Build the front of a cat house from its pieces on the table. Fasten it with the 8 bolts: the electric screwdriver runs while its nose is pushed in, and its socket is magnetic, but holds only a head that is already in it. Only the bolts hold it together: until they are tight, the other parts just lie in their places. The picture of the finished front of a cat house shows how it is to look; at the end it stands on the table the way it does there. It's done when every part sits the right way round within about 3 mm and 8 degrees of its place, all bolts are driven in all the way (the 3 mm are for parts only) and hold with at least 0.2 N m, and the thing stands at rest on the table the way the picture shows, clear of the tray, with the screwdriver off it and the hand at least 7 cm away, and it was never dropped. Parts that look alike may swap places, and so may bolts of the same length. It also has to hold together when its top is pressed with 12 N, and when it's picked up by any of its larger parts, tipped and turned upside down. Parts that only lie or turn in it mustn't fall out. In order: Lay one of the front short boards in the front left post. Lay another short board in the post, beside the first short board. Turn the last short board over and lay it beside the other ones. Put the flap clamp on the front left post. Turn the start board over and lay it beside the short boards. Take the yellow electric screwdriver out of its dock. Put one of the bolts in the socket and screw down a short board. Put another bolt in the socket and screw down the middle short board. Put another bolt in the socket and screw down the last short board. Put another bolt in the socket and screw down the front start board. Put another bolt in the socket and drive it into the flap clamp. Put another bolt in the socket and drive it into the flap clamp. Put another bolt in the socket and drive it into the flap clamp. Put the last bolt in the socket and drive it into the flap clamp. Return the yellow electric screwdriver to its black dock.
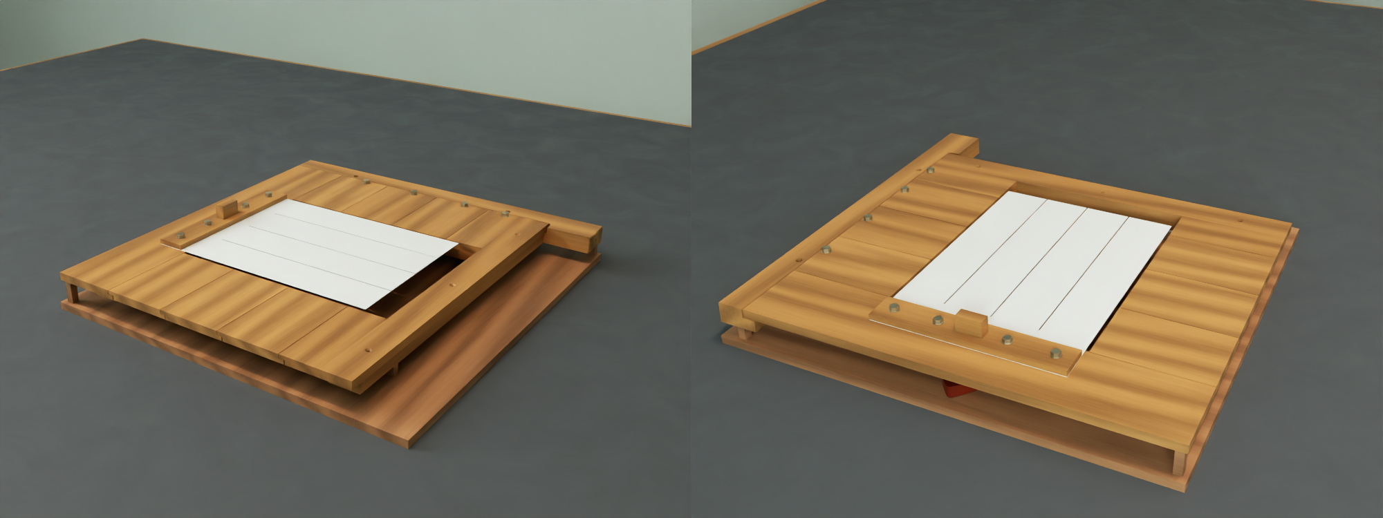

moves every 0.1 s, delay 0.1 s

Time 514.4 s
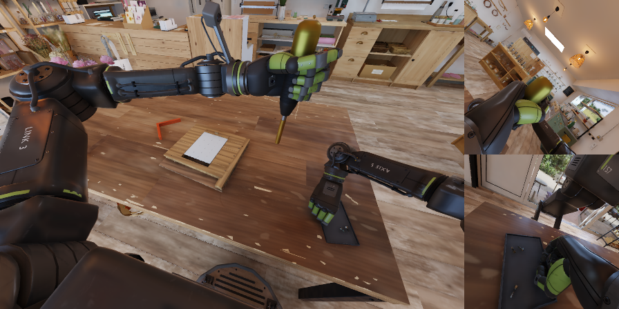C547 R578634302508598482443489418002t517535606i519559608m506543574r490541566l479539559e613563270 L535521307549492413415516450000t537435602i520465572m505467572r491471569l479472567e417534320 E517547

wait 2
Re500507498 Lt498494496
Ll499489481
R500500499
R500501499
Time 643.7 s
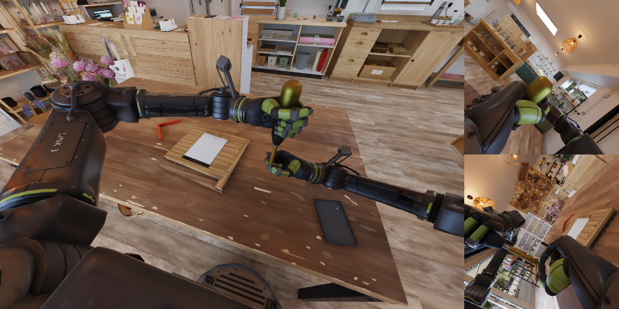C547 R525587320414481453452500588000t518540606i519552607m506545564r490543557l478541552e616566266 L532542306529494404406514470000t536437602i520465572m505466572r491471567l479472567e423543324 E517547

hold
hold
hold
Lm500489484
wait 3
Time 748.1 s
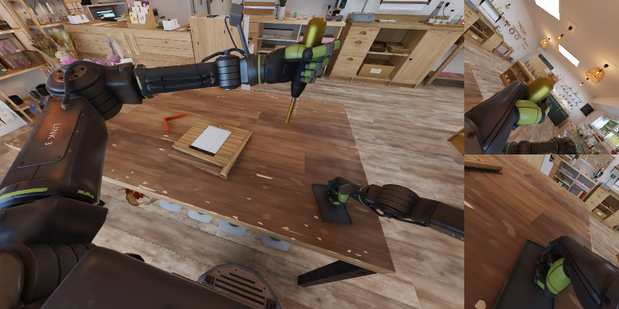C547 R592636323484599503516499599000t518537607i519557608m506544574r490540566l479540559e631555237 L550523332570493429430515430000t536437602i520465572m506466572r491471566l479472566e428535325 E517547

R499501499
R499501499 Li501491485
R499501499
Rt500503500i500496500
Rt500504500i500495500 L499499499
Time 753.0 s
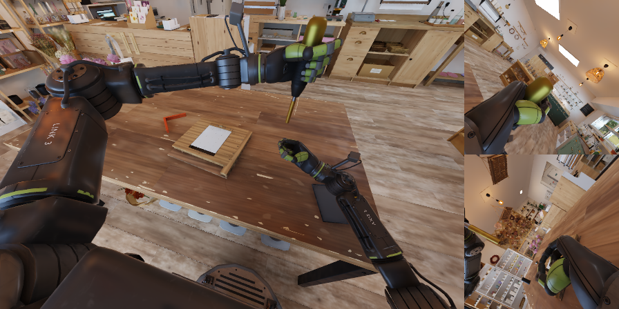C547 R537591344402481501501499600000t518540606i519553607m507545563r490543556l478542551e597613245 L550522332570493429430515430000t536437602i519465572m505466572r491470566l479472566e428535324 E517547

Lm500489484
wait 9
Lr498486488
hold
Li502492484
hold
Lm501489484
Rt501504498
R500499499500497500500 L499502498
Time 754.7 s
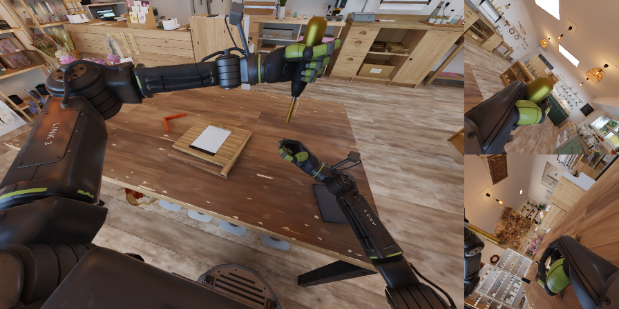C547 R537591344402481501501499600000t518540606i519553607m507545563r490543556l478542551e597613245 L550522332570493429430515430000t536437603i520465571m506466572r491470566l479472566e428535324 E517547

R500499499500494500500 L499507498500501501500
R499499500500492500500 L498516498500504501500m500489484
R499499500500493500500 L498523498501505500500i501491485
R500499500500496499500 L498528497501506500500
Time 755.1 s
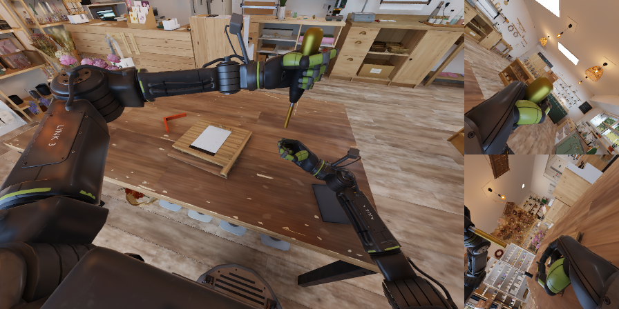C547 R537591344402481492492499600000t518540606i519553607m507545563r490543556l478542551e597612248 L549528331567493426428514433000t536437603i520465571m506466572r491470566l479472566e428537325 E517547

R500499499501498499500 L498529497501506500500
L498524497501504501500
R499498498500500500500 L499517497501502501500
L499509498
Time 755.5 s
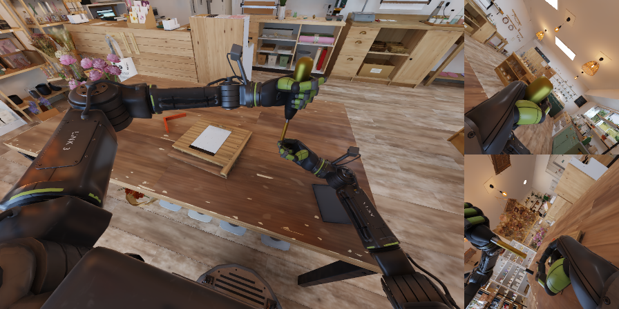C547 R537591343402482490490499599000t518540606i519553607m507545563r490543556l478542551e596611250 L548539331562492422423514437000t536437603i520465571m506466572r491470566l479472566e430544326 E517547

L500505498
hold
hold
L499498499
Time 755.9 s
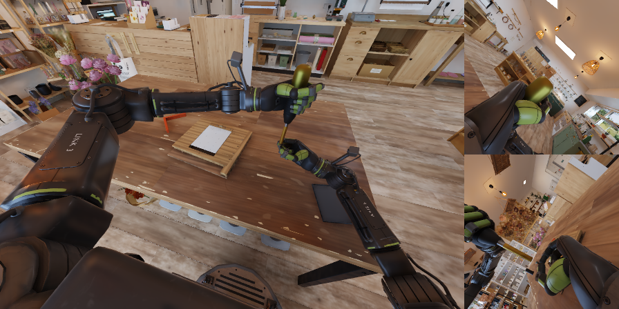C547 R537591343402482490490499599000t518540606i519553607m507545563r490543556l478542551e597611249 L549542330562493422423514438000t536437603i520465571m506466572r491470566l479472566e430546326 E517547

hold
Re488508501 Li501491486
hold
hold
hold
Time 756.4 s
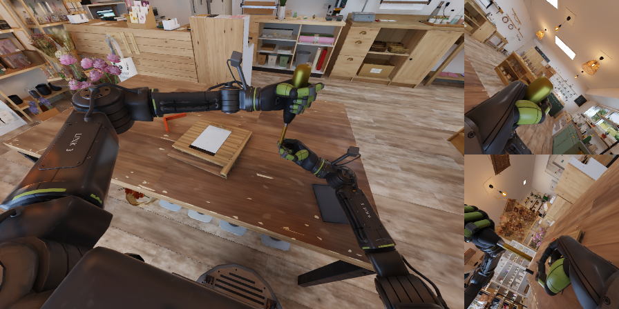C547 R537591343402482490490499599000t518540606i519553607m507545563r490543556l478542551e594613249 L548542331562493422423514438000t536437603i519465571m506466572r491470566l479472566e430546326 E517547

R500499499
hold
hold
Li502491486m499489484
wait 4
Lm500489484
hold
R499498499t500503498
R499496499
R499494499 Li501491486
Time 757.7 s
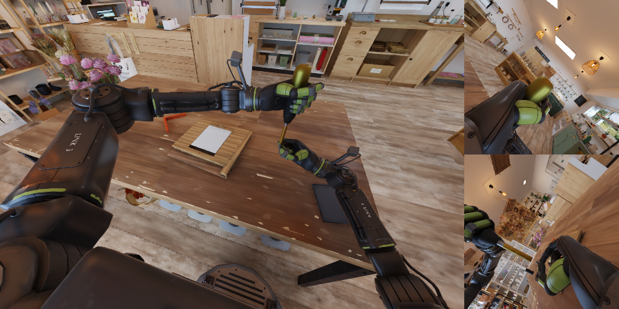C547 R537591343402482490490499599000t518540606i519553607m507545563r490543556l478542551e594613249 L548542331562493422423514438000t536437603i520465571m505466572r491470566l479472566e430546326 E517547

R500493499
R500494498
R499496498 Lm501489483
R499497499 Lr499486488
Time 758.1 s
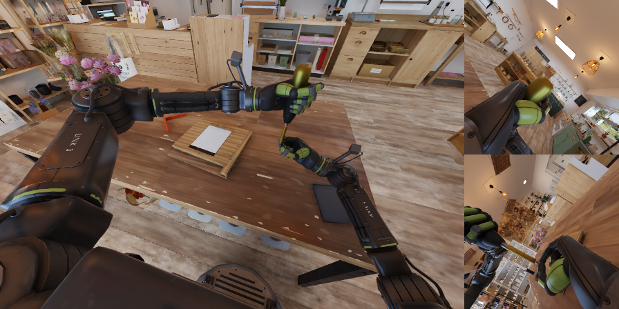C547 R537589343402482490490499599000t518540605i519553607m507545563r490543556l478542551e594613250 L548542331562493422423514438000t536437603i520465571m505466572r491470566l479472566e430546326 E517547

hold
R500497499
hold
R500497499500499500500
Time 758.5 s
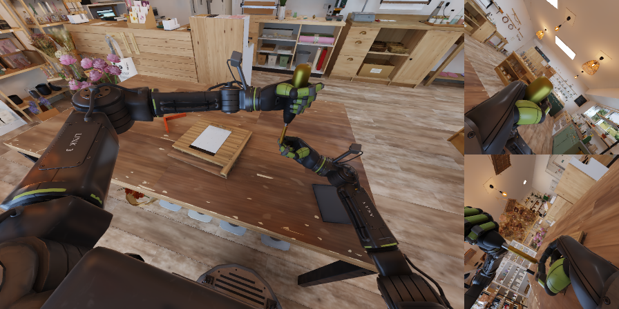C547 R537588343402482490490499599000t518540605i519553607m507545563r490543556l478542551e595612250 L548542331562493422423514438000t536437603i520465572m506466572r492470566l479472566e430546326 E517547

R499498500500494500500
R499498500500490500500 Lr498486488
R500499500500488500500 Lm500489484
R500499499501491500500
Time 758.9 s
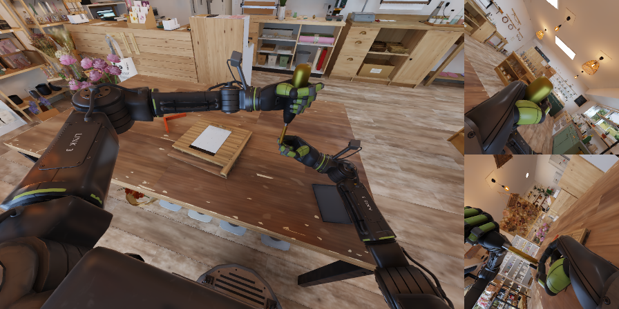C547 R537588343404481480480500598000t518540605i519553607m507545563r490543556l478542551e594611253 L548542331562493422423514438000t536437603i520465572m506466572r491470566l479472566e430546326 E517547

R500498499500501500500
R499498498500510500500
R500498497500515500500
R500498497500517500500
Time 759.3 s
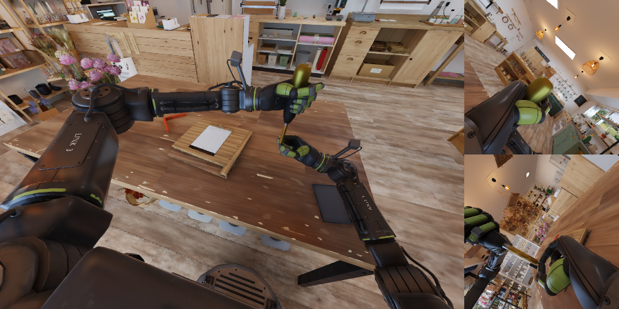C547 R537588343403481484484499599000t518540605i519553607m507545563r490543556l478542551e594611253 L548542330562493422423514438000t536437603i520465571m506466572r491470566l479472566e430546326 E517547

R500499498500517500500
R500499498500513500500
R500498499500501500500
R500498500500491500500 Lm499489483
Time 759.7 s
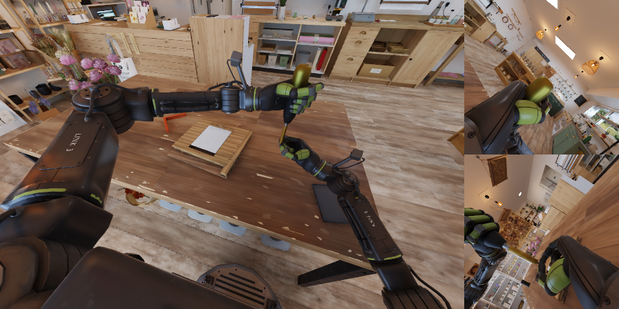C547 R537588344402482504504499600000t518540605i519553607m507545563r490543556l478542551e595614244 L548542331562493422423514438000t536437603i520465571m506466572r491470566l479472566e430546327 E517547

R500498501500486500500
R499498500500487500500
R499498499501493500500
hold
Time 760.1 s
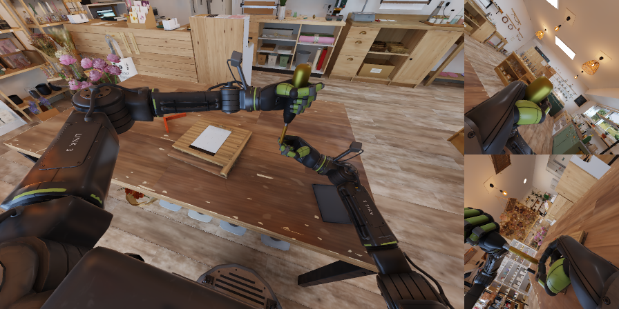C547 R537587343403481487487500599000t518540605i519553607m507545563r490543556l478542551e594612250 L548542330562493422423514438000t536437603i520465571m505466572r491470566l479472566e430546326 E517547

Lm500489483
hold
Re486508502
hold
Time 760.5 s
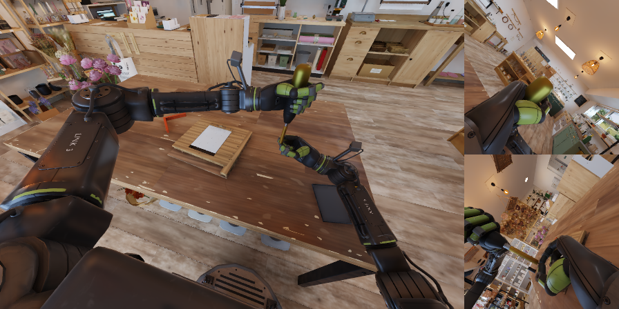C547 R537587343403482486486499599000t518540605i519553607m507545563r490543556l478542551e594612251 L548542330562493422423514438000t536437603i520465571m505466572r491470566l479472566e430546327 E517547

hold
hold
hold
hold
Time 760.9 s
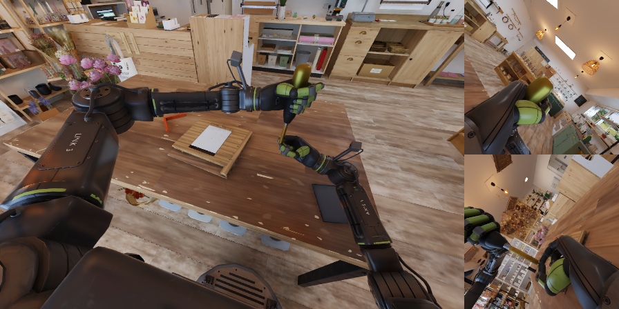C547 R537587343403482486486499599000t518540605i519553607m507545563r490543556l478542551e591614251 L548542331562493422423514438000t536437603i520465571m505466572r491470566l479472566e430546326 E517547

R500499499 Li501490487m501489483
Ll500489481
hold
hold
Li502491486
